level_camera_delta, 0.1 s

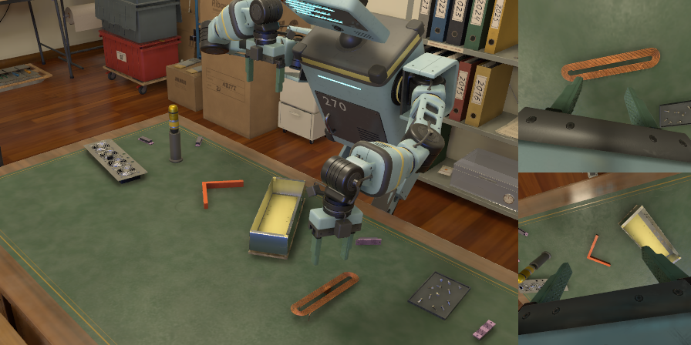R 26 565 1576, 0 100 0, 70 0 -71, 110. L 179 792 1047, -5 100 -5, 93 7 36, 66. Base. Camera 918, 1 48 88, 100 -2 0

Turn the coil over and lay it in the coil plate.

R500502500500500500500 L500509500497544499500
